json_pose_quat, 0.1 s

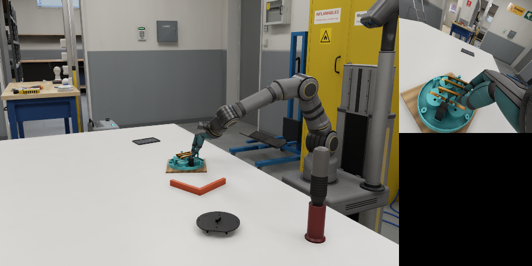R 562 -130 52, 38 -12 -92, -11 -99 8, 0, tips 14 33 104, 14 47 105, 5 37 54. Base. Camera 1079 1083 448, -40 -89 -23, -91 41 -1
{"arm": {"position": [0.562, -0.130, 0.052], "rotation": [0.050, 0.978, -0.044, 0.199], "gripper": 0.000, "thumb": [0.014, 0.033, 0.104], "index": [0.014, 0.047, 0.105], "middle": [0.005, 0.037, 0.054]}, "base": [0.000, 0.000, 0.000]}

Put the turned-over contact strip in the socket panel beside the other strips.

{"arm": {"position": [0.563, -0.130, 0.052], "rotation": [0.002, 0.979, -0.071, 0.193], "thumb": [0.015, 0.038, 0.102], "index": [0.014, 0.041, 0.103]}}
